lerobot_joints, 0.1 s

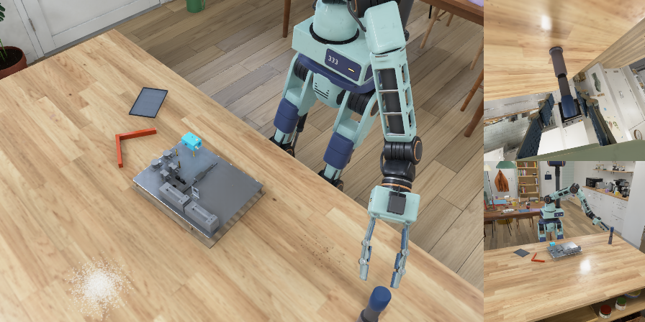R joints -42 60 19 97 36 -48 -32, 521 535 925, 76 44 -48, -50 86 -1, 52. Torso joints 428. Base. Camera 1014 630 1765, -45 -48 -75, -72 69 0
{"j1.pos": -41.6, "j2.pos": 60.3, "j3.pos": 18.8, "j4.pos": 97.3, "j5.pos": 36.0, "j6.pos": -48.0, "j7.pos": -31.7, "grip.pos": 38, "t1.pos": 427.9, "forward.pos": 0.0, "left.pos": 0.0, "turn_left.pos": 0.0}

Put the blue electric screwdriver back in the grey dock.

{"done": true}
